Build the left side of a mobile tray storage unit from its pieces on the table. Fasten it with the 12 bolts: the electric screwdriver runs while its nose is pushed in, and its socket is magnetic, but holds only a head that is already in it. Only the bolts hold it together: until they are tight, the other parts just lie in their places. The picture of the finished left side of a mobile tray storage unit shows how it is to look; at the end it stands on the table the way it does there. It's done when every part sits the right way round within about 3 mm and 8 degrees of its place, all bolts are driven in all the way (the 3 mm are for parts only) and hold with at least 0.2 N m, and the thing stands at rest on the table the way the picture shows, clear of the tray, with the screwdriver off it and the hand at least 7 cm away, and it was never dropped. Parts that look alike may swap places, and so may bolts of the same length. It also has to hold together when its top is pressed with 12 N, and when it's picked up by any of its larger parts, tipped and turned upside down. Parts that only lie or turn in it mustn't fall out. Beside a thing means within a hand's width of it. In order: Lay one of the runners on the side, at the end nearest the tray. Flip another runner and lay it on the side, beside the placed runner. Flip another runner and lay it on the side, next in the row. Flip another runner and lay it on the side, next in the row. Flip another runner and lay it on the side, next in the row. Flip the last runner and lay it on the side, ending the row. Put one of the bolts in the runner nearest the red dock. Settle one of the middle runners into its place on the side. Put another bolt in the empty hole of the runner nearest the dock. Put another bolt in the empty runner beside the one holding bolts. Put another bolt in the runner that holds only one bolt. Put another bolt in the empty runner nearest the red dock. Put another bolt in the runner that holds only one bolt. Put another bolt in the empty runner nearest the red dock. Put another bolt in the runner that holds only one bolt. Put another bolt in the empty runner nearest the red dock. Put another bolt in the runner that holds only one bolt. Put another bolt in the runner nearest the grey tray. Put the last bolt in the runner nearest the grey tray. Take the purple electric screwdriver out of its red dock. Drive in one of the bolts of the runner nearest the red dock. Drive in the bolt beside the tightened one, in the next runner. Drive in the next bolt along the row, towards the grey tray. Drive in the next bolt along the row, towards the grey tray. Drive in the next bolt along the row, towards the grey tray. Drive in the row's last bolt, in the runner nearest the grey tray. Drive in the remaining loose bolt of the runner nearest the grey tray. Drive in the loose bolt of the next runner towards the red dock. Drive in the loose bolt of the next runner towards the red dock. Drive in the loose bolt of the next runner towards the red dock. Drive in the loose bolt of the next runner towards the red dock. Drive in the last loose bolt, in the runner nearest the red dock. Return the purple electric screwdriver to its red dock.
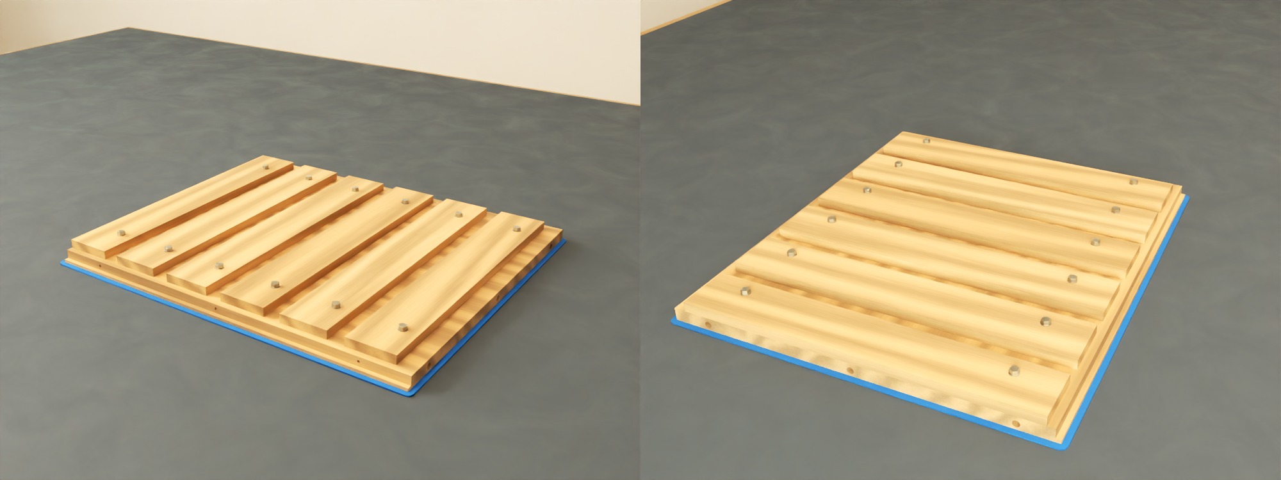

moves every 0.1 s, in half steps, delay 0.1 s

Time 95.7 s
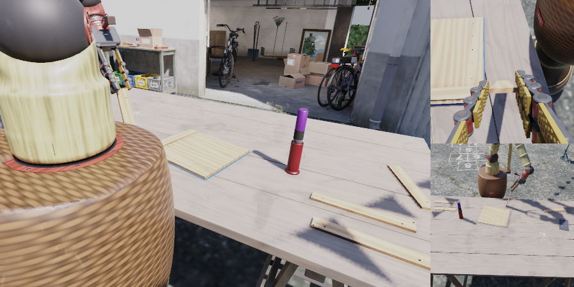C525 R424550451540586468438499421038e419418401

R429524553
R435530553
R438538551
R441546548
R443550544
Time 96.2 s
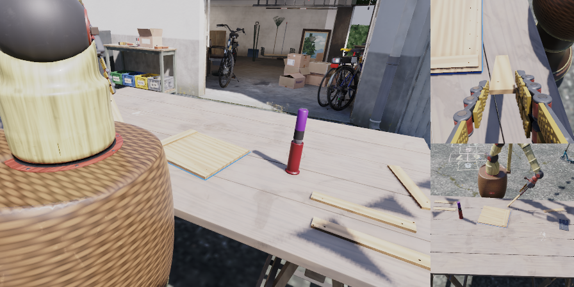C525 R405559465540585467438499421038e408430414

R445556543
R446560542
R448568537
R451572532
R461576524
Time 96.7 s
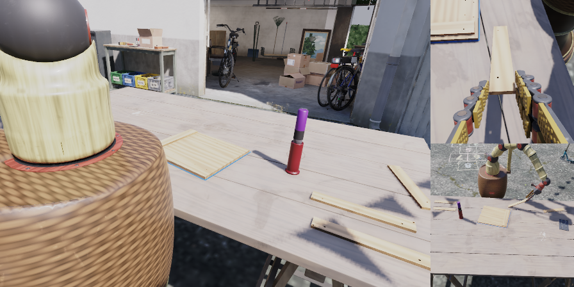C525 R390575478540585467438499421038e398448427

R470574520
R480566514
R486554509
R491546508504500505500
R492544506
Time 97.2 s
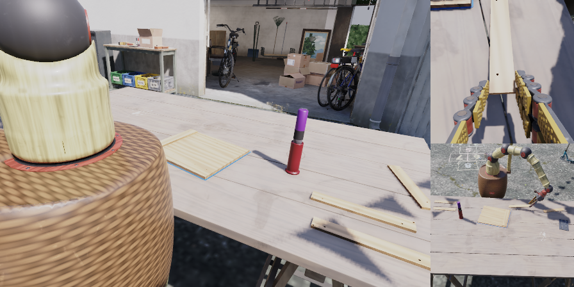C525 R382594483540586467438499421038e391465434

R494542505504500505500
R496542501504498505500
R500532500510500512500
R503522497516500520500
R506506495522500526500
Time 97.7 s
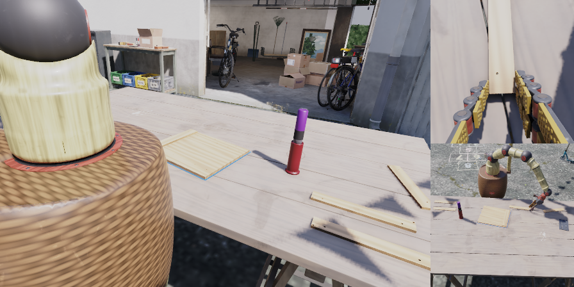C525 R381605485537588470439499421038e391471436

R506506495524500529500
R506506495524500529500
R503506495523500528500
R502506496520500525500
R503506495516500520516
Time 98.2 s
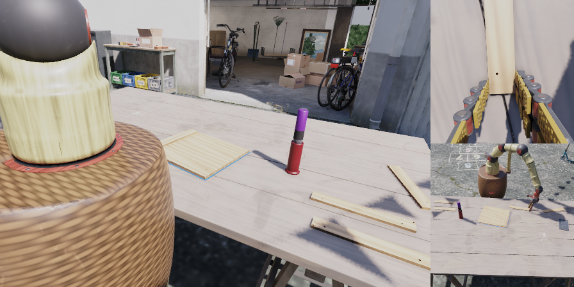C525 R382608484513599489439499421038e401457430

R503504495510500512500
hold
hold
hold
hold
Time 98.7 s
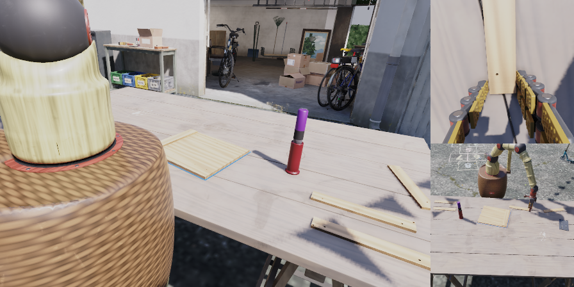C525 R383609483500600499439499421044e405453428

hold
hold
hold
hold
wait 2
R501498494
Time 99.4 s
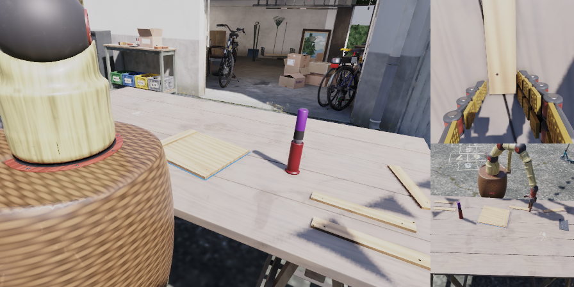C525 R383609483500600499439500421053e405453428

R501486494
R501468494500500500508
R516450485
R539442466
R560452451
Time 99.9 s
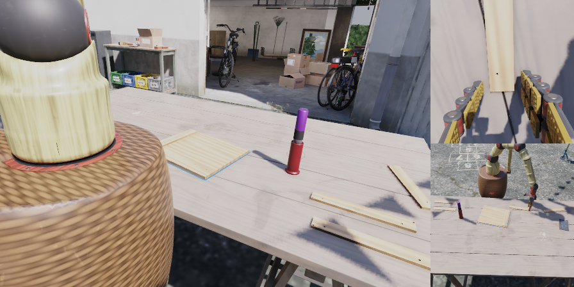C525 R384604482500600499439500421054e406449425

R575468444
R581482441
R580488440
R574490442
R569490446
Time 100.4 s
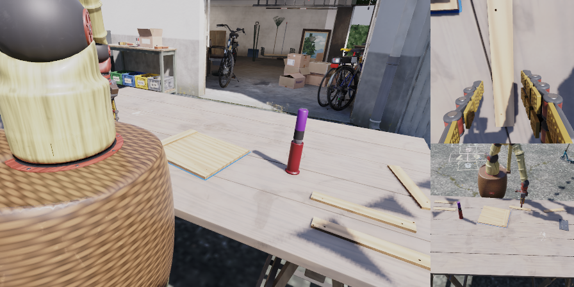C525 R402596468500600500439500421054e417437417

R554488456
R539490466
R520492481
R508496494499500498500
R502496499
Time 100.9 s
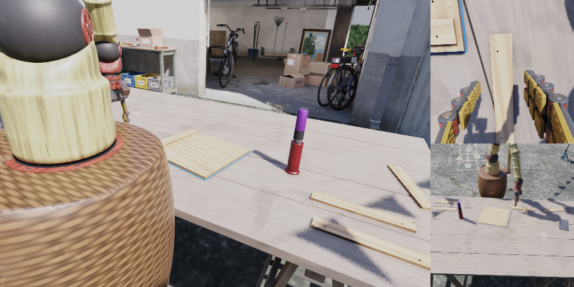C525 R415595458500600499439500421062e424432412

hold
hold
hold
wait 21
R497506500500500500490
R491522505
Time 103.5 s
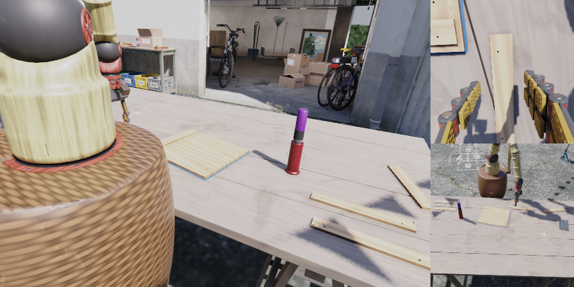C525 R415595458501600499439499421062e424432412

R485538507
R482546507
R485544504
R493536501
R499522498
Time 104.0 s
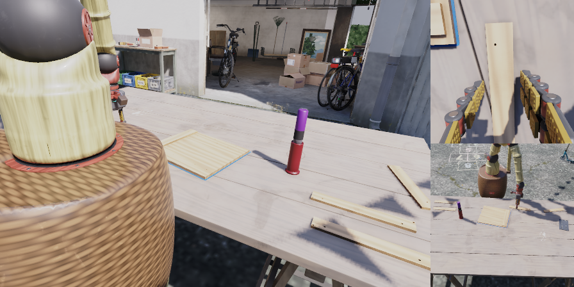C525 R411605460501600498439499421052e421440419

hold
hold
hold
hold
hold
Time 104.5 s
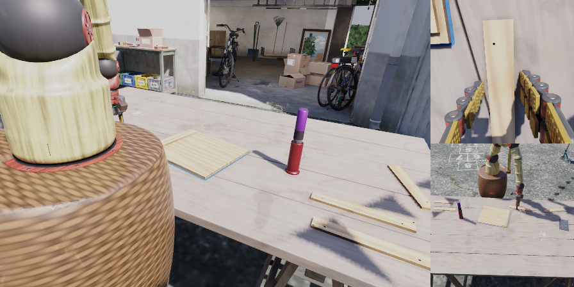C525 R411608460501600499439499421052e420442420

R502498499
R500498500
R500500500
hold
R500500497
R502500499
R502502499
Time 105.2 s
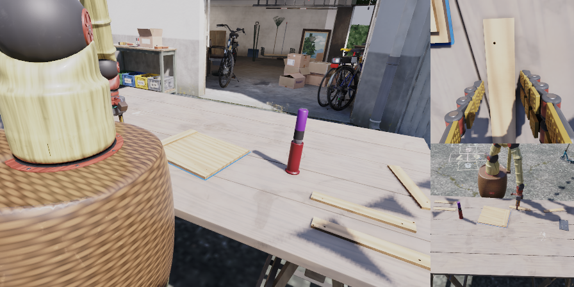C525 R411609461501600499439499421052e420443421

R500496497
R500496497
hold
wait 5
R500494500
R500490500500500500479
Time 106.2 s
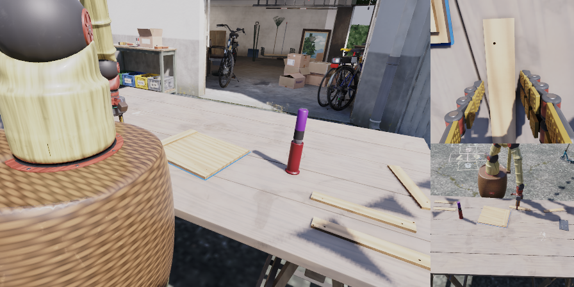C525 R411609461501600499439499421052e420443421

R500490500
hold
hold
hold
hold
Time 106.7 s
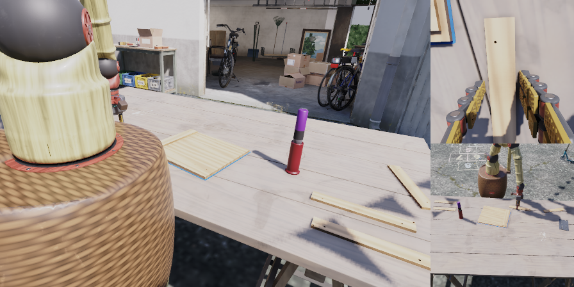C525 R411608461501600499439499421045e420443421

hold
hold
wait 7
R500488497
R502470496
R506450498500496500500
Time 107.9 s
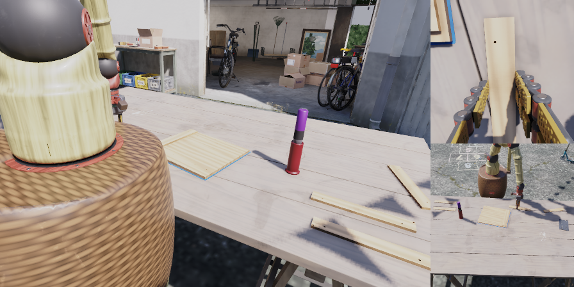C525 R411608461501600498439499421037e420442420

R517438502500490500500
R536444512500478500500
R563464521500458500500
R585484528500442500500
R595494531500434500500
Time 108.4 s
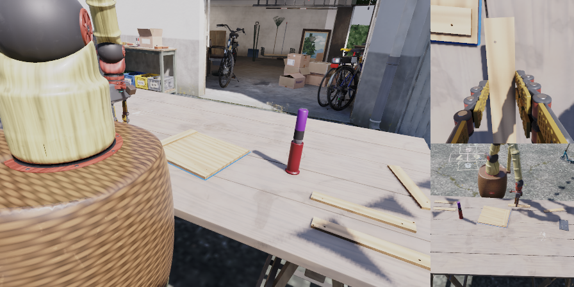C525 R419595463500600499454499411037e426434415

R598496531500432500500
R598496534500434497500
R596496535502434496500
R593498532502432499500
R594500529502432499500
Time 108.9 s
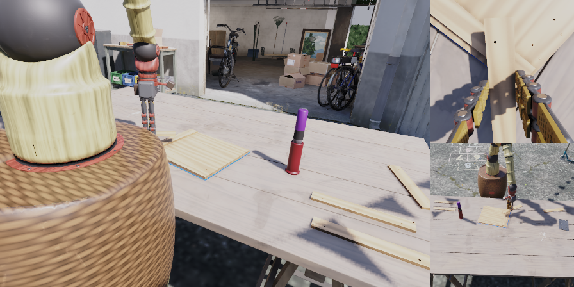C525 R444595473501600499513499401037e441436419

R598496531502432499500
R595496528502436499500
R586500526502440499500
R568510520500450497500
R547522516500464497500
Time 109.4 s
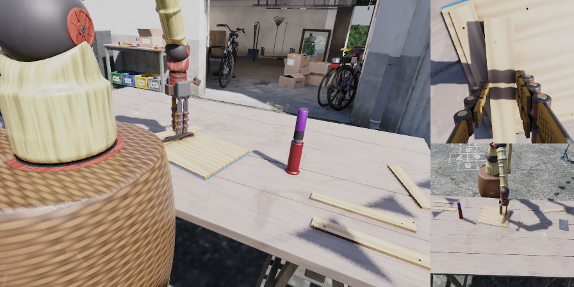C525 R469595481500600500567500425037e455440422

R528530508502480499500
R511532501502490499500
R503524497
hold
hold
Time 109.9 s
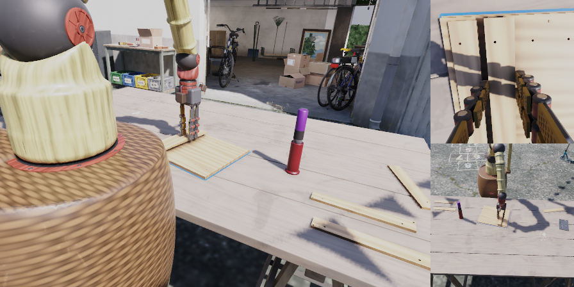C525 R476603484501600500579499439037e459447426

hold
hold
R502498499
hold
hold
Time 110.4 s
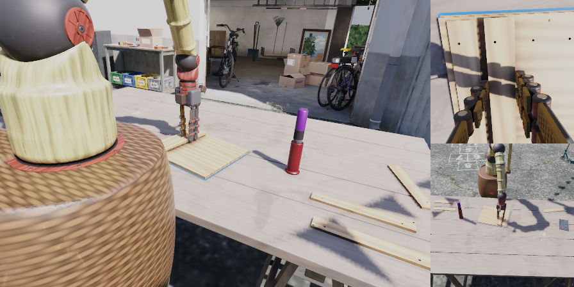C525 R476603484502600500579499439037e459447427

hold
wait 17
R502500496
R502502496
R503502495
R502502496
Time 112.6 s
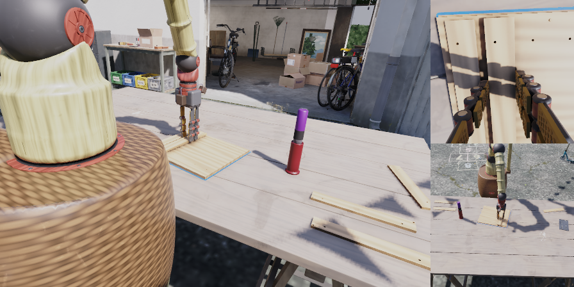C525 R476604484502600500579499439037e460448427

R502502496
R500502497
R500502497
R500504497
R503504497
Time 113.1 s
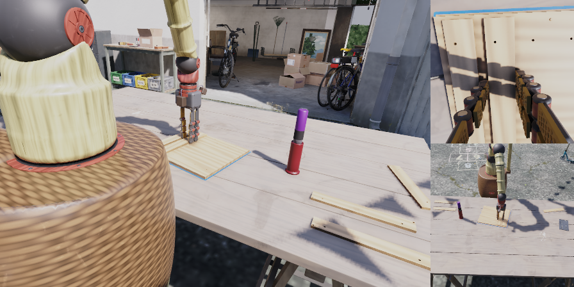C525 R476605483502600500579499439037e460448427

R500496497
hold
hold
hold
hold
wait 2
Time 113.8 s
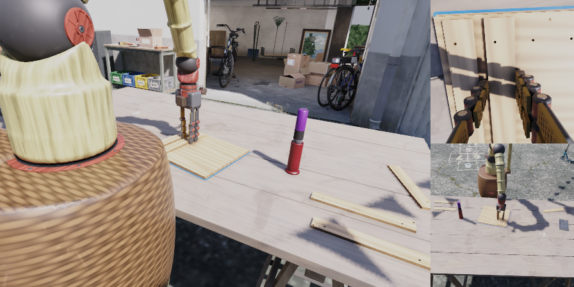C525 R476605483502600500579499439037e460448427

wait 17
R502498496500500500515
R502498496500500500504
hold
R502496496
R502494496
R503488497
R502480496
R500474497
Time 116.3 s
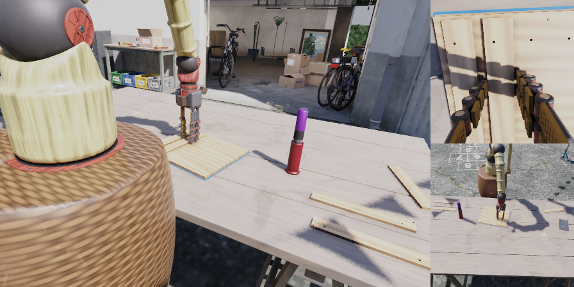C525 R476604483502600500579499439042e460448427

R500470497
R502470499
R502476499
R502486499
hold
